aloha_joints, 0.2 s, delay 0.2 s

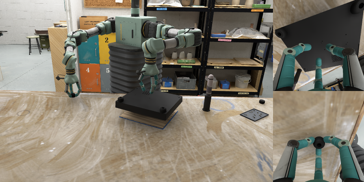R joints 80 11 -105 64 -116 84 21, 578 -60 35, 0 0 -100, -99 -17 0, 28, tips 0 -20 146, 20 12 146, -19 12 146. L joints 96 77 -101 103 -122 101 -69, 419 477 176, 0 0 -100, 44 -90 0, 47, tips 0 32 147, 27 -16 146, -28 -16 146. Torso joints 376. Base. Camera 1341 1207 641, -69 -62 -38, -67 74 1
[1.669, 1.348, -1.771, 1.795, -2.127, 1.760, -1.201, 0.33, 0.000, 0.032, 0.147, 0.027, -0.016, 0.146, -0.028, -0.016, 0.146, 1.388, 0.191, -1.825, 1.115, -2.033, 1.459, 0.367, 0.20, 0.000, -0.020, 0.146, 0.020, 0.012, 0.146, -0.019, 0.012, 0.146, 0.376, 0.000, 0.000, 0.000]

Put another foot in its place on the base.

[1.668, 1.334, -1.728, 2.021, -2.149, 1.817, -0.937, 0.34, 0.000, 0.032, 0.147, 0.027, -0.016, 0.146, -0.028, -0.015, 0.146, 1.566, 0.238, -1.809, 1.251, -1.978, 1.600, 0.363, 0.10, 0.000, -0.006, 0.140, 0.002, 0.002, 0.137, -0.001, 0.000, 0.136, 0.376, 0.000, 0.000, 0.000]
